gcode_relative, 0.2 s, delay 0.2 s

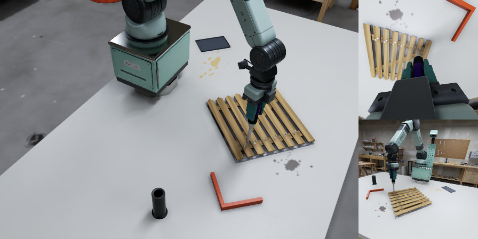R 483 -137 185, 0 0 -100, -30 -95 0, 29. Camera 680 -920 958, -36 59 -72, 85 52 0

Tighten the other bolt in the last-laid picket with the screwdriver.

G91 G1 X6.8 Y10.0 Z-1.2 A0.0 B0.0 C0.0 S0.0
